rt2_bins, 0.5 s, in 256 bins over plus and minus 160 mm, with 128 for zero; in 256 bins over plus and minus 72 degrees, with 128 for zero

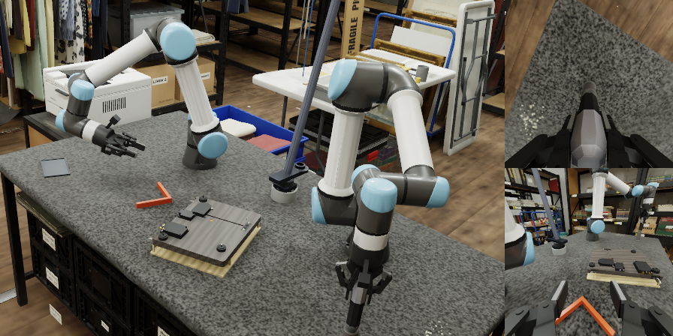R 449 -332 197, -49 84 -23, 87 50 1, 60. L 502 643 201, 1 2 -100, 50 -87 -1, 32. Camera 1482 1122 1032, -67 -59 -44, -69 72 9

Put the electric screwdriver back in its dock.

0 128 128 128 128 128 128 75 127 128 127 128 128 128 90
